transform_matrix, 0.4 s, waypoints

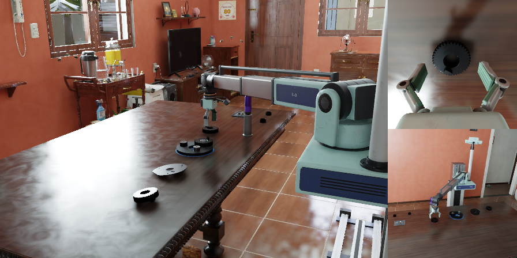R 742 -582 44, -1 -1 -100, -3 100 -1, 96. Base. Camera -28 1194 578, 42 -86 -28, -90 -43 -2
matrix: -0.999 -0.035 -0.006 0.742 -0.035 0.999 -0.007 -0.582 0.007 -0.006 -1.000 0.044; gripper: 0.096
base: 0.000 0.000 0.000

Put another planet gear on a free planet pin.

matrix: -1.000 -0.005 -0.007 0.744 -0.005 1.000 -0.006 -0.584 0.007 -0.006 -1.000 0.008
